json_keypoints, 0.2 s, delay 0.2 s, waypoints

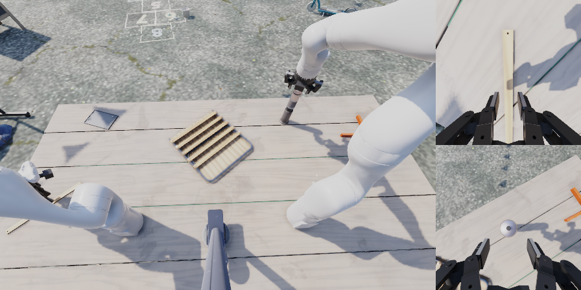R 512 -362 253, 36 -21 -91, -51 -86 0, 63. L 161 663 55, 0 -1 -100, -77 -64 0, 32. Camera -92 -3 811, 52 -2 -85, -4 -100 0
{"right": {"points": [468.9, -336.7, 361.9, 533.3, -326.5, 253.0, 491.5, -397.7, 252.9]}, "left": {"points": [161.6, 663.5, 175.4, 141.5, 646.2, 55.5, 181.4, 679.6, 55.3]}}

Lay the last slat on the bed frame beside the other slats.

{"right": {"points": [468.8, -336.5, 362.0, 533.2, -326.7, 253.2, 491.4, -397.8, 253.2]}, "left": {"points": [161.4, 661.6, 168.0, 141.2, 645.2, 48.0, 181.6, 678.0, 48.0]}}
